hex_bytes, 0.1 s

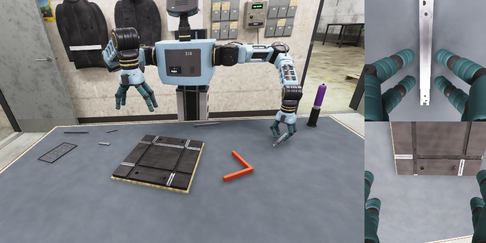R -180 260 647, 0 100 0, 97 0 -26, 112, tips 19 -66 131, 19 66 131, -19 66 131, -19 -66 131. L 466 522 810, -1 100 0, 69 0 -72, 23, tips 19 19 131, 19 -20 131, -19 -20 131, -19 20 131. Base. Camera 548, -2 46 89, 100 5 0

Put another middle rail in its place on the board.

8008008008008008000008008008008008008008008008008008008007EF80480D800800800CBA800800800800800800800800800800800800800800800
